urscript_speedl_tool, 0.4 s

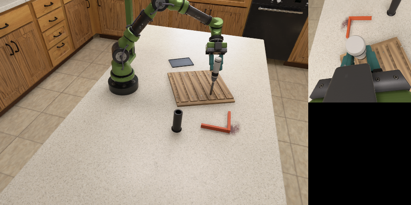R 309 587 936, -2 70 -71, -100 1 3, 32. Camera 772, 1 66 75, 100 -1 0

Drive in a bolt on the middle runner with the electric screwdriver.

speedl(in_tool([-0.009, -0.002, 0.009, 0.00, 0.00, 0.00]), a=5)
rq_move(192)
